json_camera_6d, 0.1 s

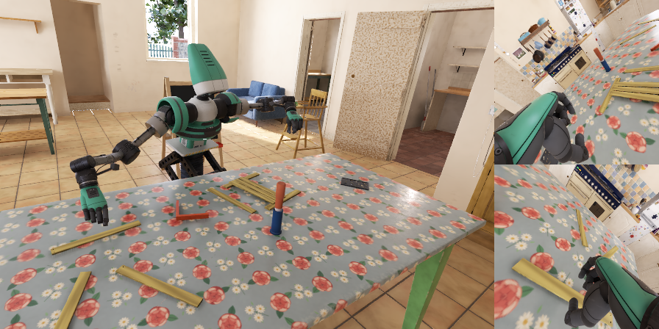R -523 211 1010, -6 92 38, 63 33 -70, 25, tips 16 19 106, 16 75 107, 6 44 74, -10 40 66, -21 40 59. L 245 -164 1526, 0 99 13, -23 -13 96, 25, tips 16 -19 106, 17 -74 107, 6 -43 74, -10 -40 66, -21 -39 60. Base. Camera 1424, 6 -92 -38
{"right": {"position": [-0.523, 0.211, 1.010], "rotation": [0.776, -0.198, 0.598, 0.627, 0.333, -0.704], "gripper": 0.025, "thumb": [0.016, 0.019, 0.106], "index": [0.016, 0.075, 0.107], "middle": [0.006, 0.044, 0.074], "ring": [-0.010, 0.040, 0.066], "little": [-0.021, 0.040, 0.059]}, "left": {"position": [0.245, -0.164, 1.526], "rotation": [-0.973, 0.026, -0.229, -0.230, -0.126, 0.965], "gripper": 0.025, "thumb": [0.016, -0.019, 0.106], "index": [0.017, -0.074, 0.107], "middle": [0.006, -0.043, 0.074], "ring": [-0.010, -0.040, 0.066], "little": [-0.021, -0.039, 0.060]}, "base": [0.000, 0.000, 0.000]}

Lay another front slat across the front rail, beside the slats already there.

{"right": {"position": [-0.523, 0.215, 1.012], "rotation": [0.777, -0.198, 0.598, 0.627, 0.333, -0.704], "gripper": 0.025, "thumb": [0.017, 0.019, 0.106], "index": [0.016, 0.075, 0.107], "middle": [0.006, 0.044, 0.075], "ring": [-0.010, 0.040, 0.066], "little": [-0.021, 0.040, 0.059]}, "left": {"position": [0.245, -0.164, 1.526], "rotation": [-0.973, 0.026, -0.229, -0.230, -0.126, 0.965], "gripper": 0.025, "thumb": [0.016, -0.019, 0.106], "index": [0.017, -0.074, 0.107], "middle": [0.006, -0.043, 0.074], "ring": [-0.010, -0.040, 0.066], "little": [-0.021, -0.039, 0.059]}, "base": [0.000, 0.000, 0.000]}
